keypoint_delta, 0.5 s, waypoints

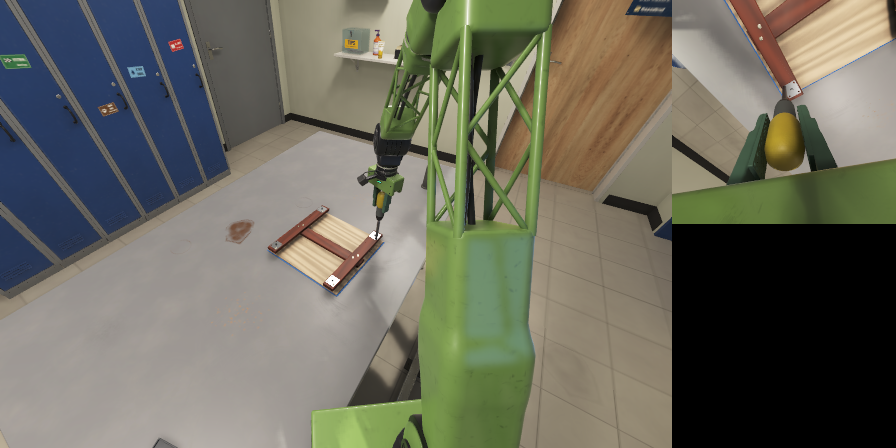R 149 569 711, -2 100 -3, -60 1 80, 34. Base. Head -5 42. Camera 748, 0 67 74, 100 0 0

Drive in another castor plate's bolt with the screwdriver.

R500502500493501510507500491 B500500500 E501500
